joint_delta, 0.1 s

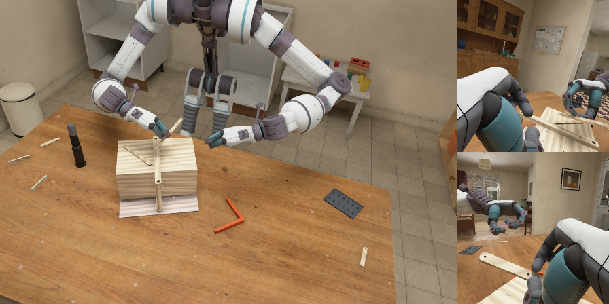R joints 42 28 -28 112 81 -62 -5, 579 45 251, -23 61 -76, 60 70 38, 2, tips 24 42 133, 27 72 136, 9 56 78. L joints 25 65 -17 115 120 -37 -11, 580 225 285, -8 -80 -60, -89 33 -32, 9, tips 24 -37 133, 26 -79 136, 9 -54 92. Torso joints 517. Base. Camera 1588 532 1150, -74 -17 -65, -29 95 8

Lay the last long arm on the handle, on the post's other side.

R570503430495436434489498t501505497i501494497m500500500 L518571479498424482519500t500500500i500500500m500500500 B500500500
